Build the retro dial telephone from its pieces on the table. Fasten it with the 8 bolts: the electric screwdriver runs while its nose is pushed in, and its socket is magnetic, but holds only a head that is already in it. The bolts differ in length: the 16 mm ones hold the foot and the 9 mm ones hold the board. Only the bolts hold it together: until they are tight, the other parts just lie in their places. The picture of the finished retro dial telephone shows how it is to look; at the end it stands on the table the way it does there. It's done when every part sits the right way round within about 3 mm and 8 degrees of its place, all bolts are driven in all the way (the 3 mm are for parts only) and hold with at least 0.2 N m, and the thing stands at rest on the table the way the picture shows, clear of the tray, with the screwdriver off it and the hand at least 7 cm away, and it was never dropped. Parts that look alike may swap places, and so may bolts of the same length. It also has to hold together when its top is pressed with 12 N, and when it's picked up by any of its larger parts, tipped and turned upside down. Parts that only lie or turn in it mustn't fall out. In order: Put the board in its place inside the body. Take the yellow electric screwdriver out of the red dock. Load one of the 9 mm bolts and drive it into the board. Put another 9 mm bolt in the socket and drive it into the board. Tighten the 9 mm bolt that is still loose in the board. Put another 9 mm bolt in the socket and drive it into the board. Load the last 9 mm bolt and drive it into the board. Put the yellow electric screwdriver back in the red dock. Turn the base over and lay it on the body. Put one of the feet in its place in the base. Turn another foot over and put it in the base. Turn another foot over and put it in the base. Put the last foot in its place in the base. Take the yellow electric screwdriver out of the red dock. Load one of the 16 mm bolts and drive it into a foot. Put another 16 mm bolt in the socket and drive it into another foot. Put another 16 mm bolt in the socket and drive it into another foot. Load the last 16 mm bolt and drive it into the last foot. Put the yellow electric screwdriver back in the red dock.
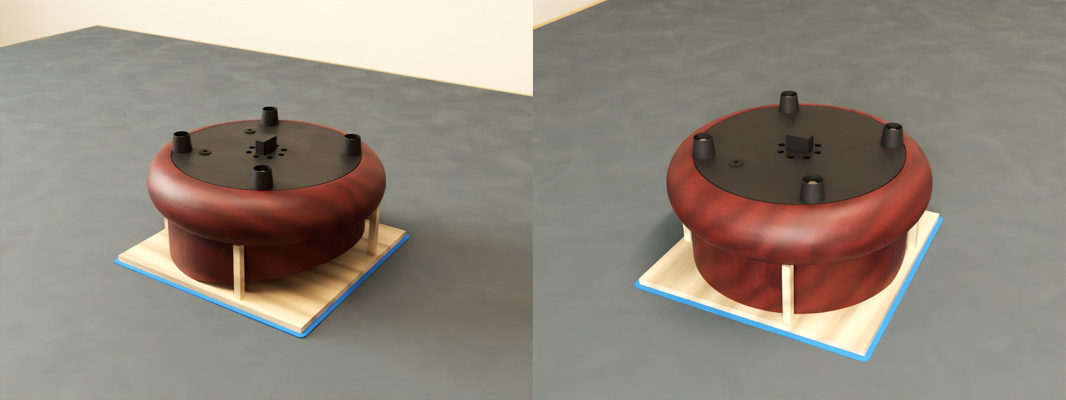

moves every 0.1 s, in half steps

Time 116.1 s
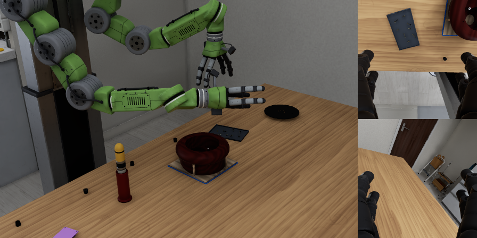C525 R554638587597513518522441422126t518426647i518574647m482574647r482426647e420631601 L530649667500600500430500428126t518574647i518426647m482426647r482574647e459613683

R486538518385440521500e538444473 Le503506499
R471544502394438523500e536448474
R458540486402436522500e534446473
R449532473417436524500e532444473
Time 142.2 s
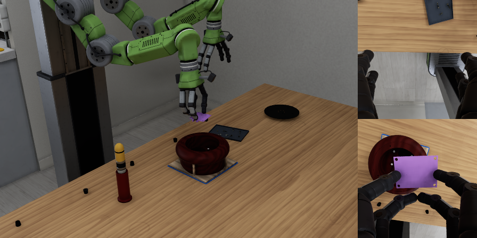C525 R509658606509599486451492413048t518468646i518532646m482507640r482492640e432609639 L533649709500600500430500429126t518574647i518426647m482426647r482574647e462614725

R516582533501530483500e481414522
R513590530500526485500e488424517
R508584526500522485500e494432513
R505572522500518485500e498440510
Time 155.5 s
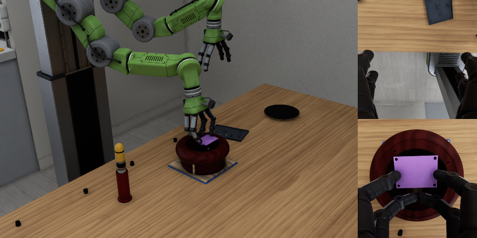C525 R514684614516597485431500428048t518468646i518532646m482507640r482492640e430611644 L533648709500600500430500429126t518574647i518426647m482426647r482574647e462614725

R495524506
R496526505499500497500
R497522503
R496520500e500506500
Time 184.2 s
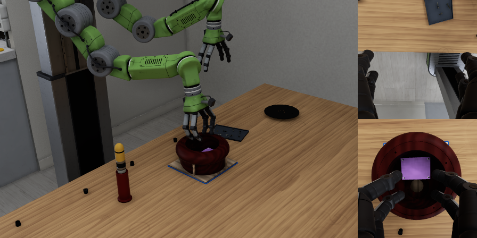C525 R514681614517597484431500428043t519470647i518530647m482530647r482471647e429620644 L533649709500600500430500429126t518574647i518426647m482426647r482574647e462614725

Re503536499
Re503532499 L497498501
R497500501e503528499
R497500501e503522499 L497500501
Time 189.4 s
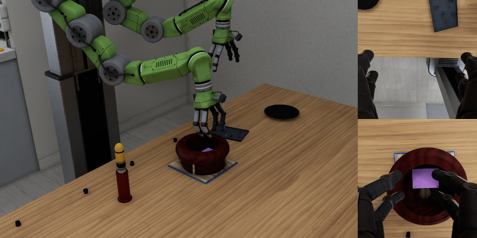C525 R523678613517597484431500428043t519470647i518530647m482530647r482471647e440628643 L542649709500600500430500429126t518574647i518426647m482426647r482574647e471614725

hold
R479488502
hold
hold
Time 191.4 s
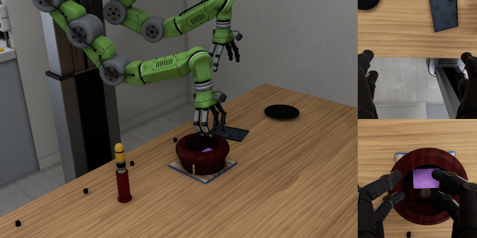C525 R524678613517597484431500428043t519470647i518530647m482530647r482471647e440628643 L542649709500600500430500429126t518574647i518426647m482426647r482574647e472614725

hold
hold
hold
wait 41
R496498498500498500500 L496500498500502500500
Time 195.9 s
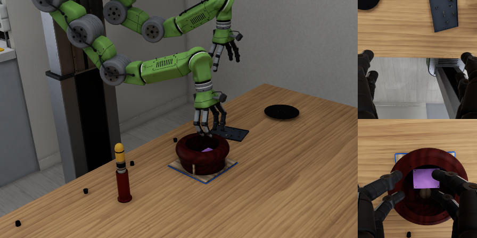C525 R524678613517597484431500428043t519470647i518530647m482530647r482471647e440628643 L542649709500600500430500429126t518574647i518426647m482426647r482574647e472614725

R494498499497490503500 L496504494500510500500
R488498497490480507500i500501500r500499500 L495510487500520500500
R480498496484466511500 L492520474500536500500e497508497
R475498493477450516500 L489528465498554499500e494508495
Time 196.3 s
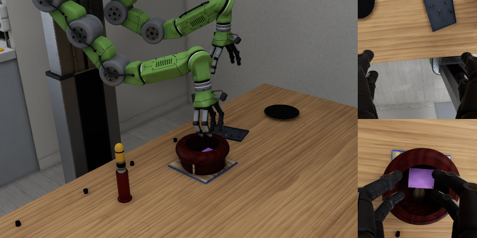C525 R522678613515597480443492418044t519470647i518530647m482530647r482470647e439629644 L542652706499600500419500441126t518574647i518426647m482426647r482574647e472616725

R469498491472436523500 L486536457498566499500e494512495
R464498488470430528500e485510515 L485542454498574499500e494512495
R461498489470430533500 L486544452498578499500
R463498490473430536500t500499500m500501500 L486544452499578497500
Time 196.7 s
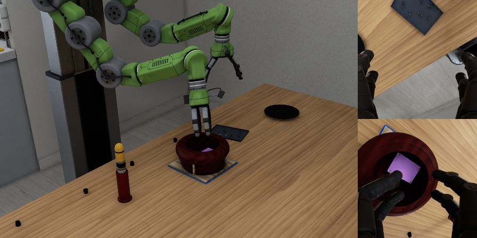C525 R515677610509593466494466406044t519470647i518531647m482530647r482470647e435632648 L539661696499600500400499492126t518574647i518426647m482426647r482574647e470619724

R461502489474430539500 L486548452498578499500
R461500489475430541500 L487546450498578499500
R461498489475432546500 L484546451498576499500
R461496489476434548500i500501500r500499500 L482544452498576499500
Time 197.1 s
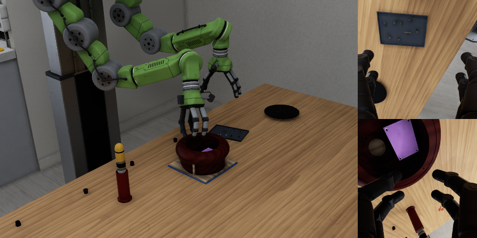C525 R506677607502587451554458427045t519469647i518531647m482531647r482470647e430636651 L537672685499600500413500549126t518574647i518426647m482426647r482574647e471627721

R463498490478436549500 L483544451498578499500
R464500488481438553500 L486542452498576499500
R464502488482440555500 L486540457500568500500
R464500488483440558500t500499500m500501500 L488534464498556499500
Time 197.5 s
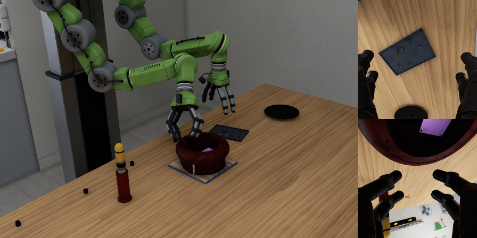C525 R498677604495578438593481468046t519469647i518531647m482531647r482469647e426638653 L534682674499600500453499588126t518574647i518426647m482426647r482574647e472632719

R462500487484444561500 L491522476498540499500
R462498487485446563500 L493512486498524499500
R461500489486448566500 L496506494498510499500
R463500490487450569500r500499500
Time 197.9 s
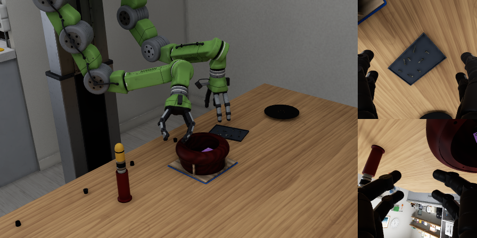C525 R490676601489567426596527509047t519468647i518531647m482531647r482469647e421640655 L533686670499600499473500596126t518574647i518426647m482426647r482574647e472633718

R461502489489454569500 L498498499500500500500
R462502487491456570500
R462502487492458573500
R462498487493462576500t500499500i500501500m500501500 L497498501
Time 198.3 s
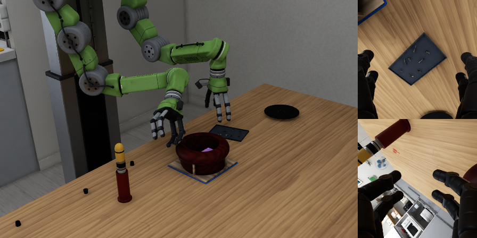C525 R482676598483553417560573534047t519468647i518531647m482532647r482468647e416642656 L533686670499600499473500596126t518574647i518426647m482426647r482574647e472633717

R462498487494466578500
R464500488495468579500
R464498488498470578500
R462498487497474580500r500499500
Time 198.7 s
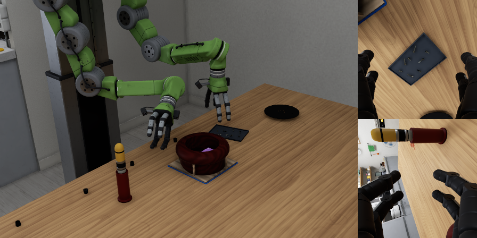C525 R474676595476538411499592539048t519468647i518532647m482532647r482468647e412643656 L533686670499600499473500596126t518574647i518426647m482426647r482574647e472633718

R462500487499478581500
R463500490501480581500
R463500490500484583500
R464500488500486583500i500501500m500501500
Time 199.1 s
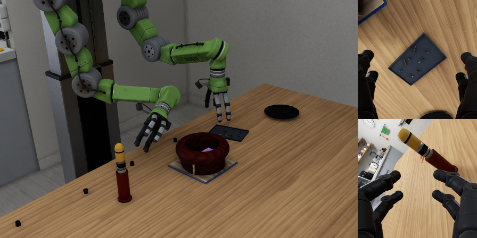C525 R466675593471521407439571535048t519468647i518532647m482532647r482468647e409644656 L533686670499600499473500596126t518574647i518426647m482426647r482574647e472633718

R464502488503490582500
R464504488504494580500
R467502490504496574500
R474500490503498563500
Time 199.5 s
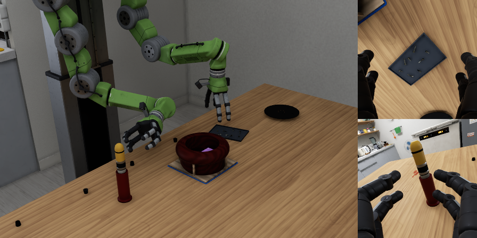C525 R459676590468505405408522532049t519468647i518533647m482533647r482468647e407644656 L533686670499600499473500596126t518574647i518426647m482426647r482574647e472633718

R479500493503500543500
R486500496502502525500
R492500499500500511500
hold
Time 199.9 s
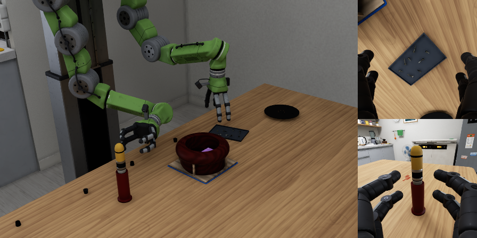C525 R456676589467499406406500533049t519468647i518533647m482533647r482468647e407644656 L533686670499600499473500596126t518574647i518426647m482426647r482574647e472633718

R499498502500500500500
R499498502
hold
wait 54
R498500499i500499500m500499500
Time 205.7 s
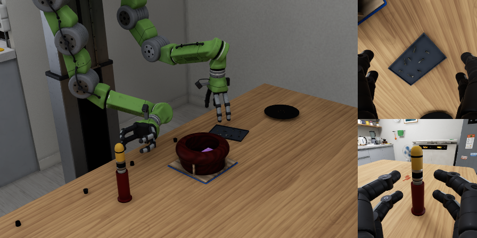C525 R456676589467499406406500533049t519468647i518533647m482533647r482468647e407644656 L533686670499600499473500596126t518574647i518426647m482426647r482574647e472633718

R494500493
R491498485r500501500
R487498470t500504499i500494499m500494499r500506499
R484500458498500499500t500508499i500489498m500489498r500512498
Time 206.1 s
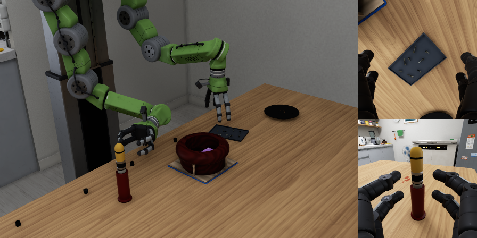C525 R454675584467499406406500533044t519470646i518530646m482530646r482470646e406645655 L533686670499600499473500596126t518574647i518426647m482426647r482574647e472633718

R482502452497500501500t500512498i500483496m500483496r500517496
R481502450i500489497m500489497r500512497
R481500454t500496501i500507502m500507502r500493502
R483500460t500494502i500510503m500510503r500490503
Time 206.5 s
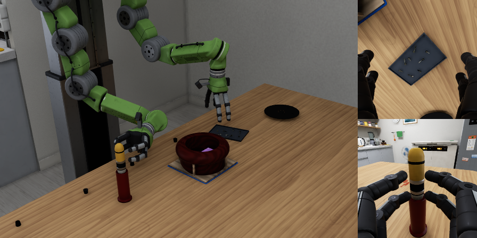C525 R451676573467498406406499533030t519476646i518522645m482522645r482478645e405645653 L533686670499600499473500596126t518574647i518426647m482426647r482574647e472633718

R485500465t500493502i500510503m500510503r500489503
R489500471
R491500481i500502500m500502500
R494500489r500499500
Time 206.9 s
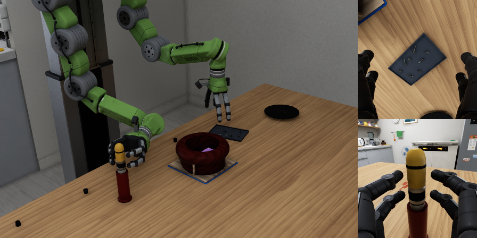C525 R449676567467498406406499533041t519471647i518529647m482529647r482471647e404645652 L533686670499600499473500596126t518574647i518426647m482426647r482574647e472633718

R498500495
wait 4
R497498501
hold
R497500501498500499500
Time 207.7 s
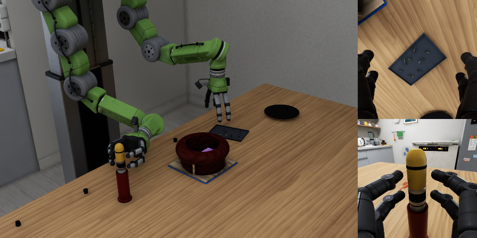C525 R448676567467498406406499533041t519471647i518529647m482529647r482471647e404645652 L533686670499600499473500596126t518574647i518426647m482426647r482574647e472633718

hold
hold
hold
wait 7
R499496502
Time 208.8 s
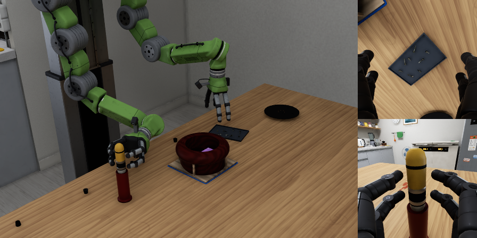C525 R448676567467497406406500533041t519471647i518529647m482529647r482471647e405645652 L533686670499600499473500596126t518574647i518426647m482426647r482574647e472633718

hold
R499496502
R500494500
hold
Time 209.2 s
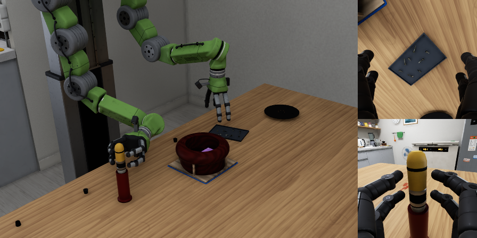C525 R449675567467497406406500533041t519471647i518529647m482529647r482471647e404645652 L533686670499600499473500596126t518574647i518426647m482426647r482574647e472633718

hold
R497498501
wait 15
Rt500505500i500496500m500496500r500504500
Ri500495500m500495500r500505500
Rm500495500r500505500
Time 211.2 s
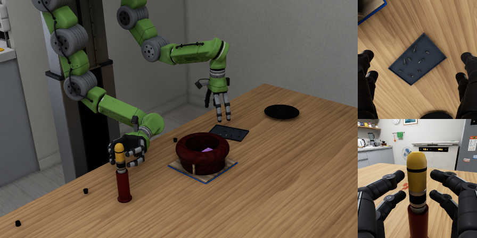C525 R449675567467497406406500533035t519475647i518526647m482526647r482474647e404645652 L533686670499600499473500596126t518574647i518426647m482426647r482574647e472633718

Rt500504499i500495499m500495499r500506499
Rt500508498i500490497m500489497r500511497
Rt500513496i500483495m500483495r500517494
Rt500514495i500480493m500480493r500520493
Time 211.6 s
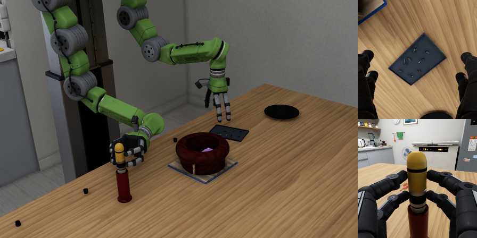C525 R449675567467497406406500533024t519480646i518520645m482520646r482480646e404645652 L533686670499600499473500596126t518574647i518426647m482426647r482574647e472633718

Rt500512496i500483495m500483494r500517494
Rt500513495i500483494m500482493r500518493
Ri500482493r500519493
hold
hold
hold
hold
hold
hold
hold
hold
hold
hold
Rt500522490i500470485m500469485r500531485
Rt500529485i500461478m500461477r500539477
Ri500460477m500460477r500540477
Rt500529485
Rm500460477r500540477
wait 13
R499498502
R499494502 L504500502501500498500
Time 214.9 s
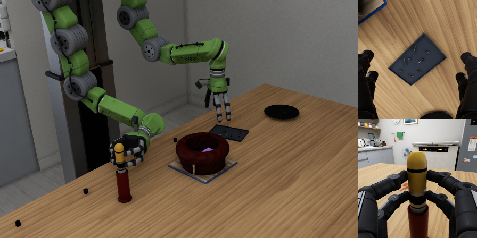C525 R449675567467497406406500533022t519481645i518519645m482520645r482481645e404645652 L533686670499600499473500596126t518574647i518426647m482426647r482574647e472633718

R498486504 L507500503
R498472504 L505500502
R498456504
R499436502
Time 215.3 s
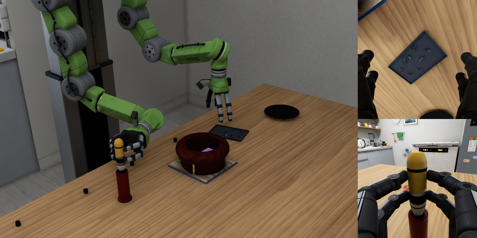C525 R449670567467498406406500533022t519481645i518519645m482520645r482481645e402645653 L534686670500600500473500596126t518574647i518426647m482426647r482574647e473633717

R499418502
R497408501
R498408504m500460476
R498420505500500500500
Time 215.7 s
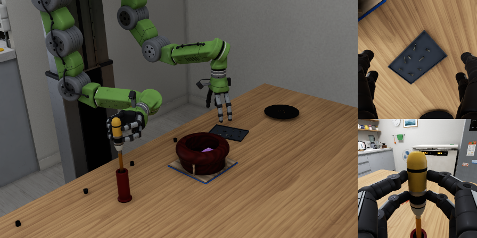C525 R449651567467498406406500533022t519481645i518519645m482520645r482481645e398646654 L534686670500600500473500596126t518574647i518426647m482426647r482574647e473633717

R500436509501500498500
R502460521505500494500
R503482537510502487500
R505498553513502482500
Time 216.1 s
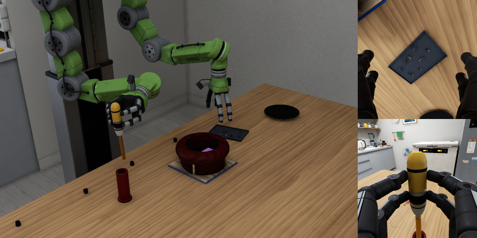C525 R449642572467505406406503533022t519481645i518519645m482520645r482481645e397646655 L534686670500600500473500596126t518574647i518426647m482426647r482574647e473633717

R506508566517502477500
R505518572520504474500
R504524574523506473500
R504526574523508473500
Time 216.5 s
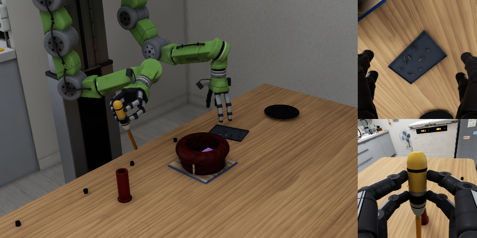C525 R451646587468525408408516536022t519481645i518519645m482520645r482481645e396646656 L534686670500600500473500596126t518574647i518426647m482426647r482574647e473633717

R505528572523508473500r500539477
R507532569525508474500
R506532564525510474500
R508528552521510479500
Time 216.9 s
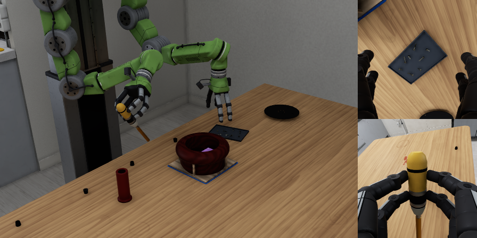C525 R453654603471546416414527544022t519481645i518519645m482520645r482481645e397646657 L534686670500600500473500596126t518574647i518426647m482426647r482574647e473633717

R511524535515508485500
R511524529512506488500e506484501
R510526531513506486500e499468502 Le500500500
R514530543519508482500e499456502
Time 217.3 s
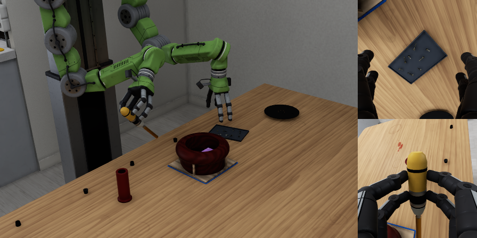C525 R456660610473557422420531551022t519481645i518519645m482520645r482481645e398643658 L534686670500600500473500596126t518574647i518426647m482426647r482574647e473633717

R517538556522512479500e502458501 Le500504500
R519542561525514478500e504464502
R521544560526514476500e505472502 Le500506500
R524544559526514476500e505476502
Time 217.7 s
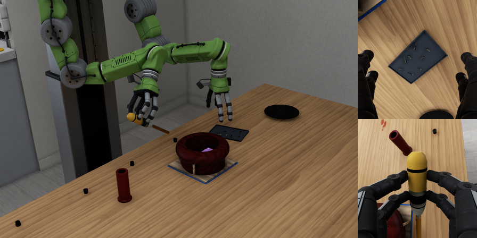C525 R461669623477574436430534563022t519481645i518519645m482520645r482481645e399634658 L534686670500600500473500596126t518574647i518426647m482426647r482574647e473633717

R523544556527514479500 Le500504500
R526542555527514479500e509490500
R529540552527516479500 Le500506500
R534540550529516480500e515496500
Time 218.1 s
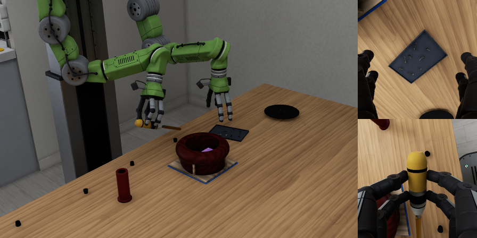C525 R466678634483586451441531575022t519481645i518519645m482520645r482481645e401633658 L534686670500600500473500596126t518574647i518426647m482426647r482574647e473632717

R536546547528516482500 Le500506500
R539542546528516482500
R534544546527518484500
R537544545527518484500
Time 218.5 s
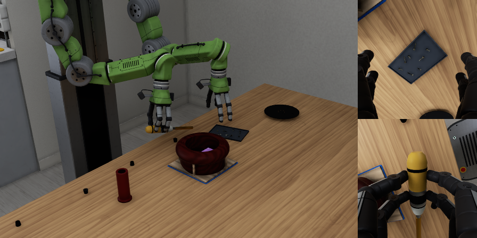C525 R476690647490596475457519588022t519481645i518519645m482520645r482481645e405633658 L534686670500600500473500596126t518574647i518426647m482426647r482574647e473633717

R536548542529518484500e512512497
R532546536526516485500 Le500500500
R527540527523514488500e509512495
R520526520515510491500 Le500494500
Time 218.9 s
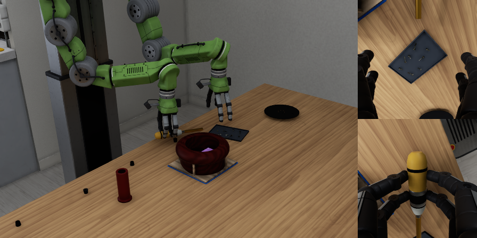C525 R483701655497600494470505595022t519482645i518519645m482519645r482481645e408634658 L534686670500600500473500596126t518574647i518426647m482426647r482574647e473634717

R510516513510506493500e501512498
R506504507 Le500490500
R497502501e498510499
Le500492500
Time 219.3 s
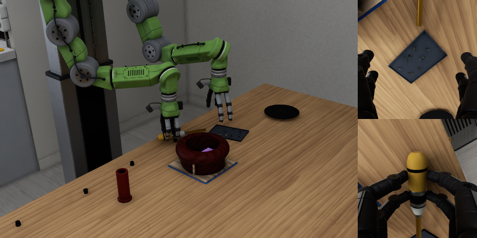C525 R485703657500600498472501596022t519482645i518519645m482519645r482481645e409635658 L534686670500600500473500596126t518574647i518426647m482426647r482574647e473634717

Re498510499
R501494498501500498500 Le500490500
Re498508499
R500496500i500460476 Le500492500
